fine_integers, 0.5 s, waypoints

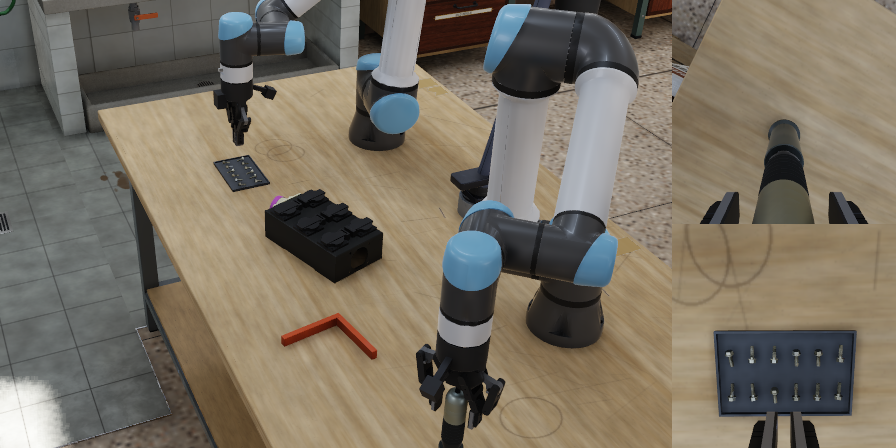R 460 -379 871, 2 1 -100, 0 100 1, 8. L 486 691 944, -1 0 -100, 50 -87 0, 57. Camera 1084 1538 1946, -35 -76 -55, -91 41 2
45974,-37910,87058,-42,31231,114,832,48601,69144,94433,-30342,-8080,118,5660

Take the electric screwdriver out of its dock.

45982,-37895,87061,-43,31231,113,916,48629,69224,94251,-30334,-8078,93,1656
